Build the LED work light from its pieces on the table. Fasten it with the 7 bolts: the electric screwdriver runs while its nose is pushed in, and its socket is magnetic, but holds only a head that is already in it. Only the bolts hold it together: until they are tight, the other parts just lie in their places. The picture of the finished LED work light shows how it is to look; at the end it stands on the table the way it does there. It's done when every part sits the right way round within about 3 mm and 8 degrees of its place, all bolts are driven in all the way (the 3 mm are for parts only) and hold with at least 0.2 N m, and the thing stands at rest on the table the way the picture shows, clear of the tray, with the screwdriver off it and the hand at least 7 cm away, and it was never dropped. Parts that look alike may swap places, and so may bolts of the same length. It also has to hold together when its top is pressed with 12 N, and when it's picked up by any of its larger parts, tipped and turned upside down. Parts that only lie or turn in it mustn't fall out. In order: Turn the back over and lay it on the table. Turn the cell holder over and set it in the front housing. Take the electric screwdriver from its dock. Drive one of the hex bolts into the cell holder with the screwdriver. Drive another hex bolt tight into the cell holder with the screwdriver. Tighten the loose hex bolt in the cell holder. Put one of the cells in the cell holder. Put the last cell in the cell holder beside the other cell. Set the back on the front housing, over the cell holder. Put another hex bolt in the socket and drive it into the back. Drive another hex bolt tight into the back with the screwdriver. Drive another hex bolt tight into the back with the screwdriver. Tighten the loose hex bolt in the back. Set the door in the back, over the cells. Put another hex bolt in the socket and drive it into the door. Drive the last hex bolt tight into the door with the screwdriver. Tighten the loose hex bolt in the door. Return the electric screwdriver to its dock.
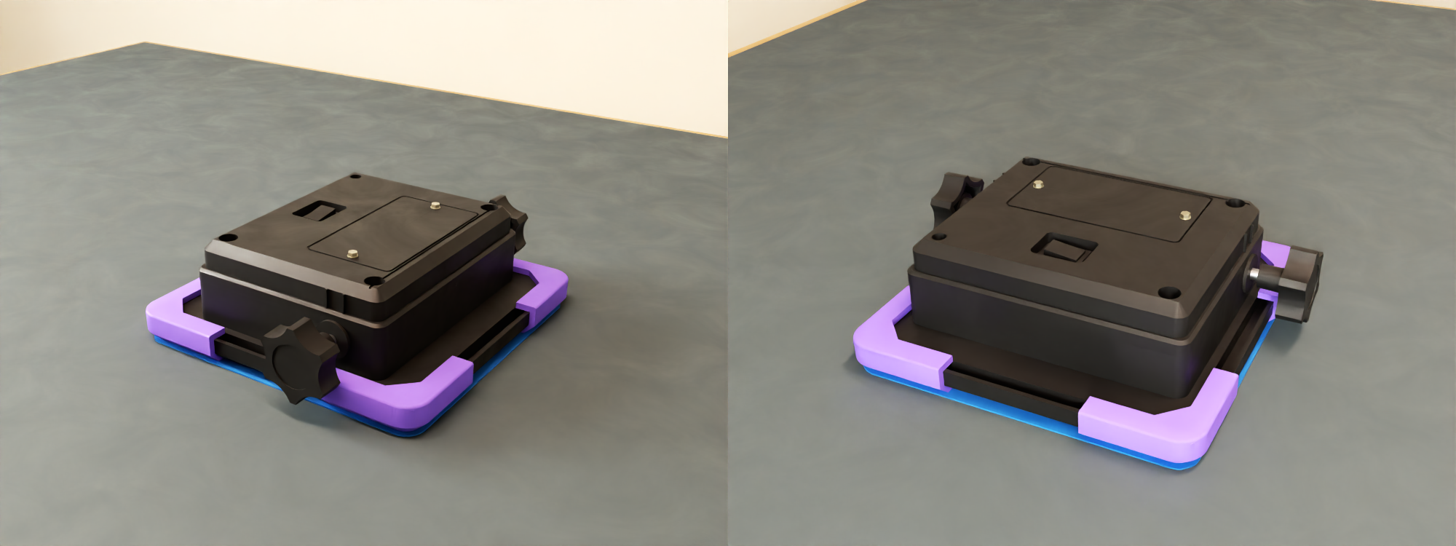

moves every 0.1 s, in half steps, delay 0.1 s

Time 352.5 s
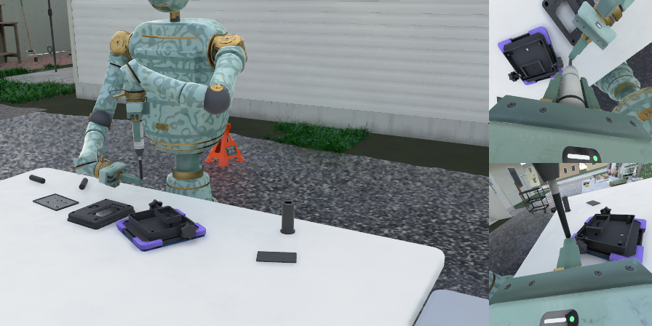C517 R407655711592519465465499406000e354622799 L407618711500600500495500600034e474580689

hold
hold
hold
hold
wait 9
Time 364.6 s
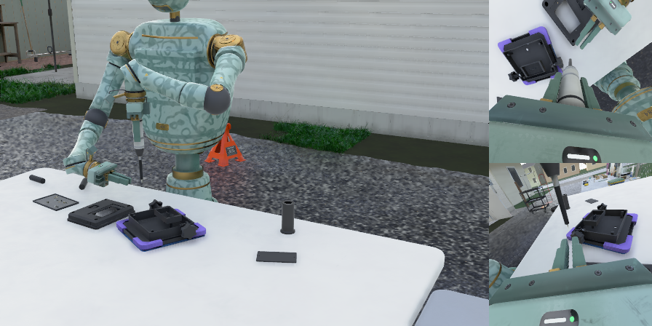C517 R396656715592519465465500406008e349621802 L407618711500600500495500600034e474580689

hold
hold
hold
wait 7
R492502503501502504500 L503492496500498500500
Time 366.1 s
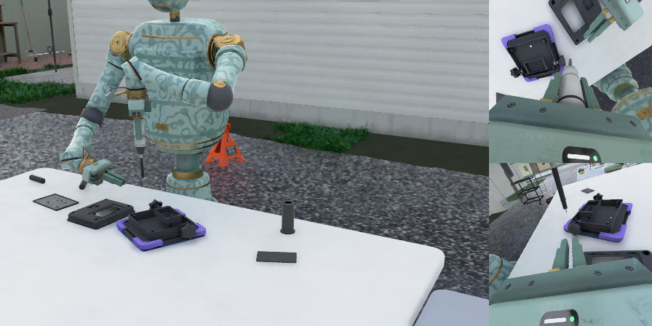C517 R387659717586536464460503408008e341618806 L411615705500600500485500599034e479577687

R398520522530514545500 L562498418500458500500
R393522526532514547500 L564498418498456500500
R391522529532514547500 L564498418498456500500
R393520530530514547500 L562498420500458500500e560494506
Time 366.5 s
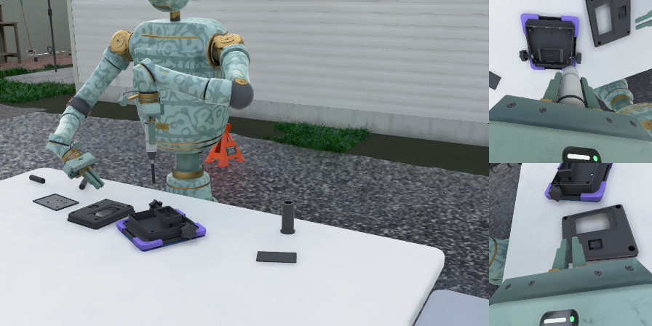C517 R365664722565569468448508415008e328608810 L424615687500600500455500589034e495575687

R391518527532514549500 L558494419500458500500
R391518527532516549500 L552498429498462500500
R390518525532516547500 L542508443498470500500
R391520529532514547500 L529522466500480500500
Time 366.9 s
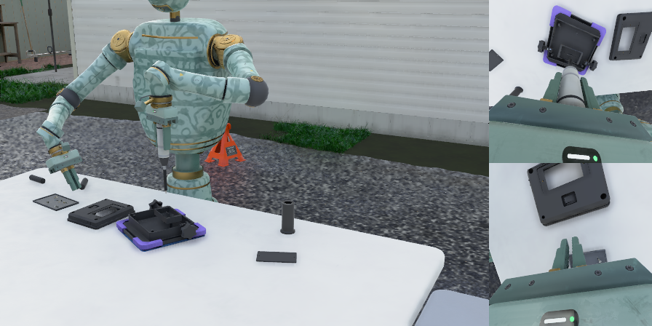C517 R341668728533592480436507423008e320600809 L435616672500600500433500574034e505574689

R392518534532514547500 L512532486
R405520533528512542500 L503536496
R422530525524510534500 L502536500
R447536515517506523500 L502534502
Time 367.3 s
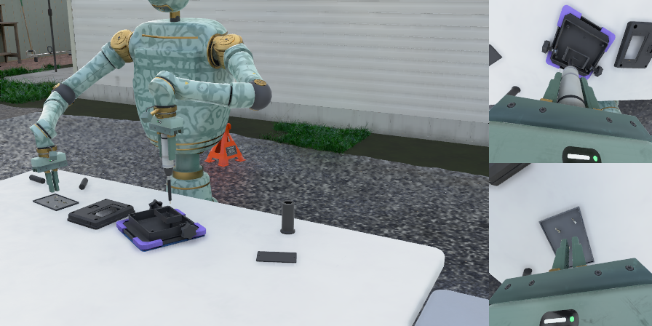C517 R321672734504600498428501430008e319597804 L437624670500600500430500571034e506578690

R479534505 L502530502
R498524500 L499522504
R502512500
hold
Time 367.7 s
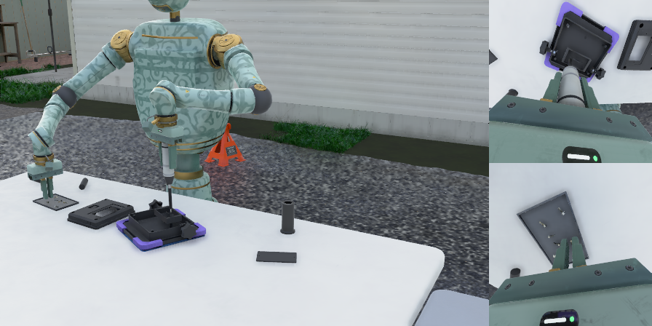C517 R318678734499600502428501431008e321598802 L437629670500600500430500571034e506581692

hold
hold
hold
hold
hold
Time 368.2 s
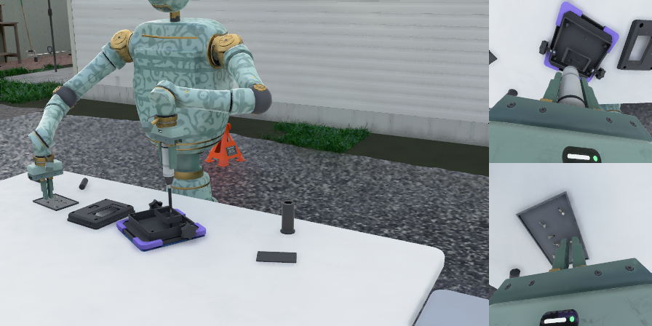C517 R318678734499600502428501431008e321598802 L437629670500600500430500571034e506581692

hold
hold
hold
hold
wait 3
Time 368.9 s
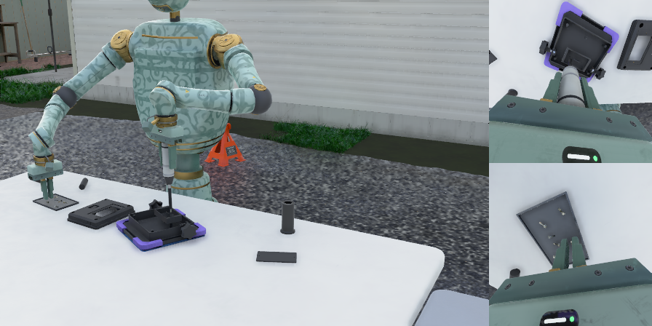C517 R318678734499600502428501431008e321598802 L437629670500600500430500571034e506581692

hold
hold
hold
hold
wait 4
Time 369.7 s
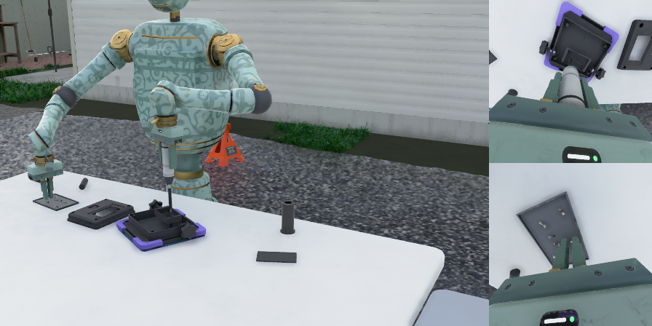C517 R318678734499600502428501431008e321598802 L437629670500600500430500571034e506581692

hold
hold
hold
hold
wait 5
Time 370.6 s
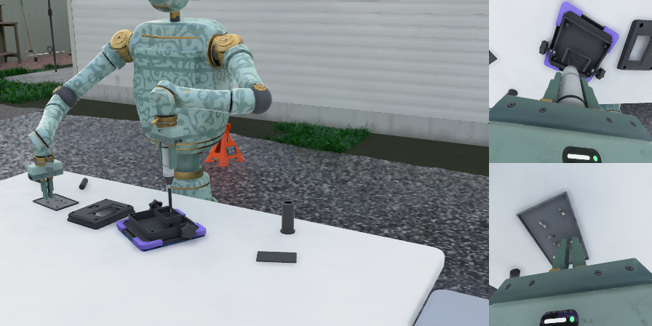C517 R318678734499600502428501431008e321598802 L437629670500600500430500571034e506581692

hold
hold
hold
hold
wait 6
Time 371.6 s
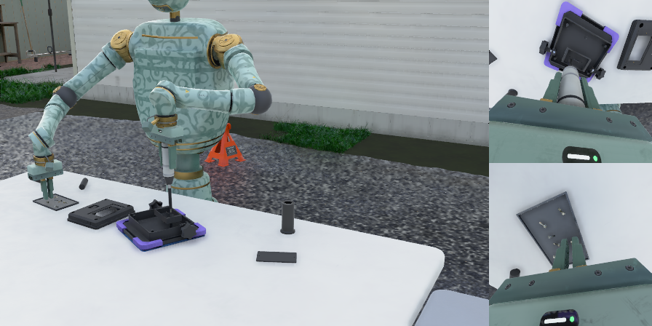C517 R318678734499600502428501431008e321598802 L437629670500600500430500571034e506581692

hold
hold
hold
hold
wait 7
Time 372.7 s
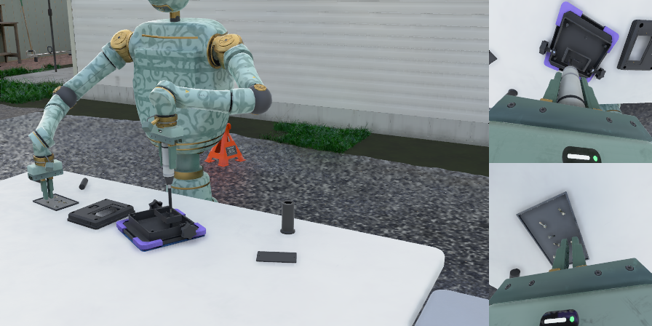C517 R318678734499600502428501431008e321598802 L437629670500600500430500571034e506581692

hold
hold
hold
hold
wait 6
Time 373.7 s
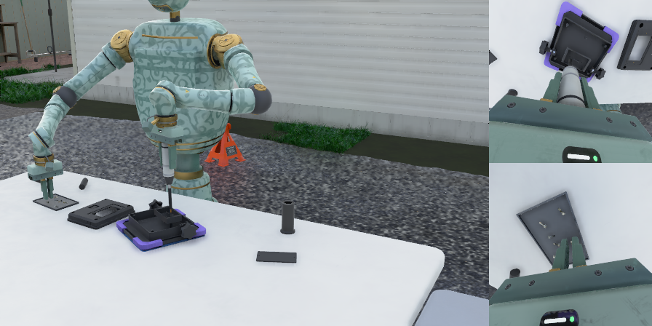C517 R318678734499600502428501431008e321598802 L437629670500600500430500571034e506581692

hold
hold
hold
hold
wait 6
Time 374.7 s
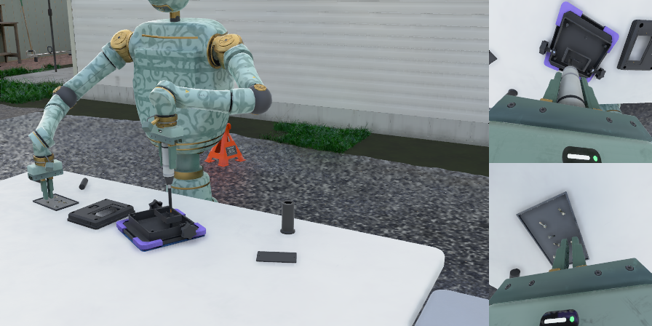C517 R318678734499600502428501431008e321598802 L437629670500600500430500571034e506581692

hold
hold
hold
hold
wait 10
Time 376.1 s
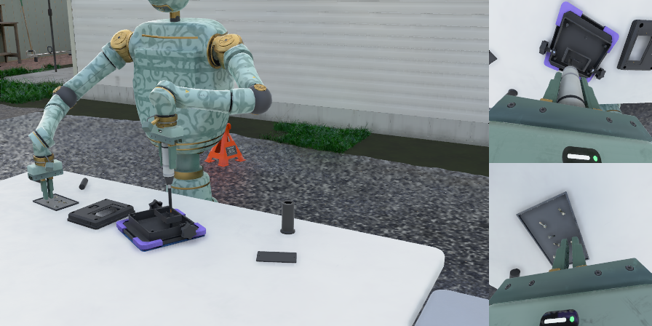C517 R318678734499600502428501431008e321598802 L437629670500600500430500571034e506581692

hold
hold
hold
hold
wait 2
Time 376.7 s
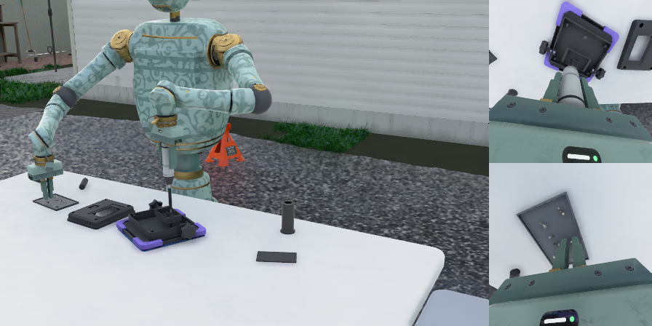C517 R318678734499600502428501431008e321598802 L437629670500600500430500571034e506581692

hold
hold
hold
hold
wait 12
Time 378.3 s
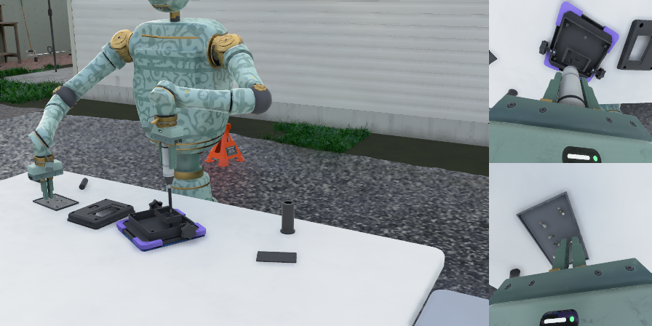C517 R318678734499600502428501431008e321598802 L437629670500600500430500571034e506581692

hold
hold
hold
hold
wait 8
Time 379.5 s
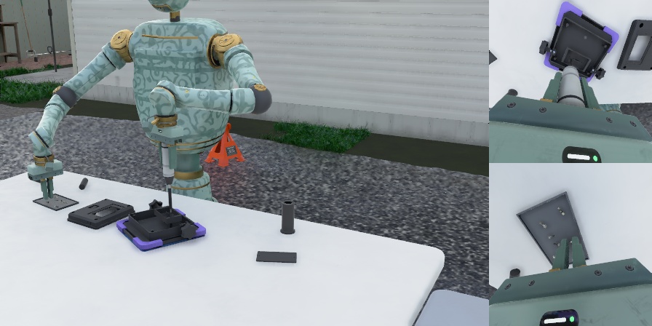C517 R318678734499600502428501431008e321598802 L437629670500600500430500571034e506581692

hold
hold
hold
hold
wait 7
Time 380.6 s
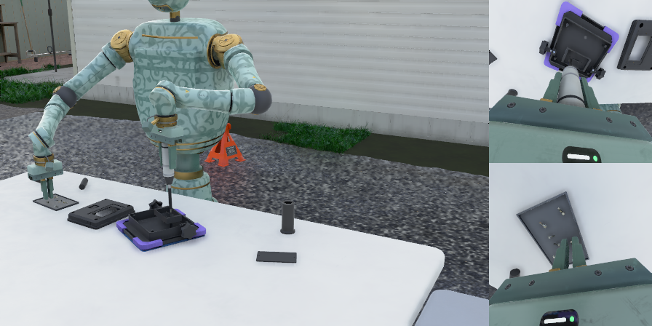C517 R318678734499600502428501431008e321598802 L437629670500600500430500571034e506581692

hold
hold
hold
hold
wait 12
